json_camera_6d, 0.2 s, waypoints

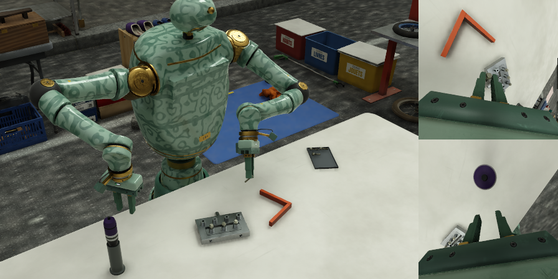R -251 205 1431, 2 85 53, -94 -17 30, 32. L 142 124 1663, 2 100 -3, -36 -2 -93, 13. Base. Camera 1132, -1 -84 -54
{"right": {"position": [-0.251, 0.205, 1.431], "rotation": [-0.344, 0.506, -0.791, -0.939, -0.171, 0.299], "gripper": 0.032}, "left": {"position": [0.142, 0.124, 1.663], "rotation": [0.934, -0.028, -0.356, -0.357, -0.019, -0.934], "gripper": 0.013}, "base": [0.000, 0.000, 0.000]}

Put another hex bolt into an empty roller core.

{"right": {"position": [-0.251, 0.205, 1.431], "rotation": [-0.344, 0.507, -0.791, -0.939, -0.171, 0.299], "gripper": 0.032}, "left": {"position": [0.120, 0.137, 1.648], "rotation": [0.770, -0.032, -0.637, -0.636, -0.097, -0.765], "gripper": 0.000}, "base": [0.000, 0.000, 0.000]}
